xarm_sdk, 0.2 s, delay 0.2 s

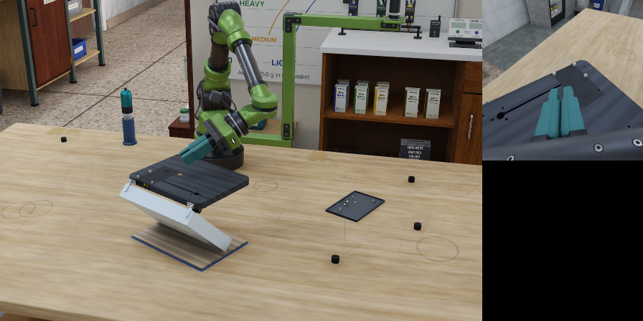R 462 74 219, 47 -74 -48, -79 -60 14, 6. Camera 1824 575 840, -88 -24 -40, -26 97 -1
arm.set_servo_cartesian([461.6, 73.7, 219.2, 163.4, -59.8, -38.3])
arm.set_gripper_position(55)

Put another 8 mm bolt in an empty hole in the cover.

arm.set_servo_cartesian([486.1, 28.8, 200.0, 178.2, -68.4, -55.4])
arm.set_gripper_position(1)
